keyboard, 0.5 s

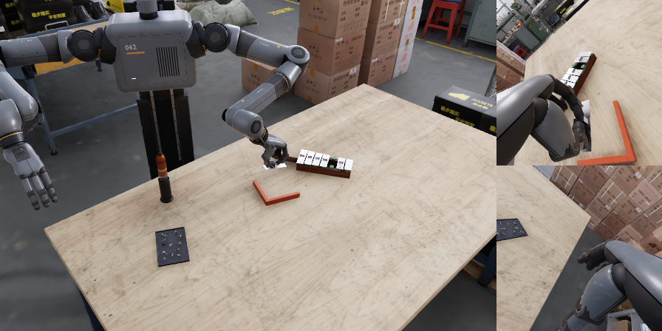R -574 732 890, 0 100 0, 63 0 -77, 96, tips 17 -13 122, 29 106 123, 6 107 125, -18 107 121. L 86 848 1160, -1 100 0, -78 -1 -63, 0, tips 17 -36 107, 25 -54 109, 6 -45 65, -13 -42 58. Base. Camera 991, 0 59 81, 100 1 0

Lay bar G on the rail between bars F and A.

L> d54 w22 e12
